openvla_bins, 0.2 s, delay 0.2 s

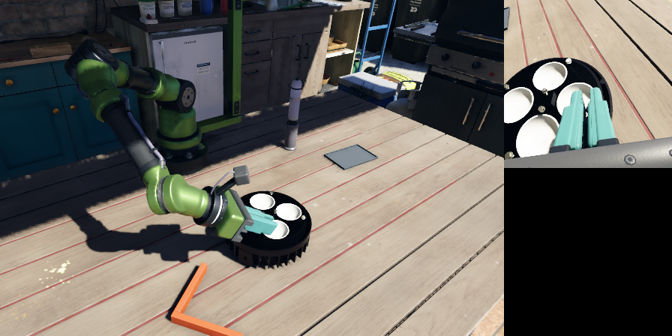R 30 111 701, 76 31 58, 37 53 -77, 8. Camera 590, 4 -83 -55

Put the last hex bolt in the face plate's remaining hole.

128 129 129 128 128 128 0
